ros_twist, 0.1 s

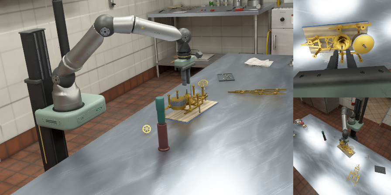R 599 247 919, 0 1 -100, -13 -99 -1, 20. Base. Camera 1371 -1309 1443, -52 80 -32, 85 51 -9

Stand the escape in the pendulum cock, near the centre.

twist: {linear: {x: -0.008, y: -0.005, z: 0.071}, angular: {x: 0.00, y: 0.00, z: 0.00}}
gripper: {position: 0.020}
cmd_vel: {linear: {x: 0.000, y: 0.000}, angular: {z: 0.00}}
